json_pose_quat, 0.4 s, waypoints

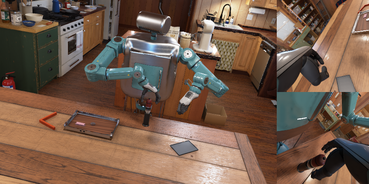R 286 50 186, 4 0 -100, -24 97 -1, 79, tips 15 0 124, 24 94 125, 6 94 125. L 474 251 242, 0 0 -100, -86 51 0, 2, tips 18 -35 107, 18 -60 108, 7 -43 74. Base. Camera 1663 115 911, -89 -9 -44, -16 98 12
{"right": {"position": [0.286, 0.050, 0.186], "rotation": [0.018, -0.121, 0.992, -0.003], "gripper": 0.079, "thumb": [0.015, 0.000, 0.124], "index": [0.024, 0.094, 0.125], "middle": [0.006, 0.094, 0.125]}, "left": {"position": [0.474, 0.251, 0.242], "rotation": [0.001, 0.493, -0.870, 0.002], "gripper": 0.002, "thumb": [0.018, -0.035, 0.107], "index": [0.018, -0.060, 0.108], "middle": [0.007, -0.043, 0.074]}, "base": [0.000, 0.000, 0.000]}

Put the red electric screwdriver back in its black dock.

{"right": {"position": [0.301, 0.055, 0.236], "rotation": [0.017, -0.122, 0.992, -0.003], "gripper": 0.080, "thumb": [0.015, -0.001, 0.124]}, "left": {"position": [0.475, 0.251, 0.242], "index": [0.018, -0.059, 0.108]}, "base": [0.000, 0.001, 0.000]}
